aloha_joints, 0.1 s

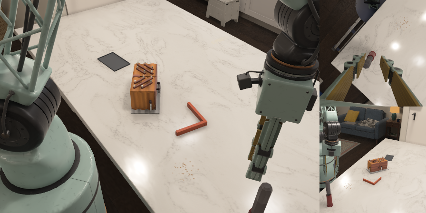R joints 78 19 128 -9 37 22, 109 -520 270, -10 4 -99, 99 -5 -11, 49. Torso joints 111. Base. Camera -384 -426 822, 73 20 -65, 26 -97 0
[1.356, 0.336, 2.236, -0.160, 0.648, 0.392, 0.28, 0.111, 0.000, 0.000, 0.000]

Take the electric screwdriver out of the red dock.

[1.443, 0.339, 2.237, -0.070, 0.583, 0.311, 0.28, 0.111, 0.000, 0.000, 0.000]
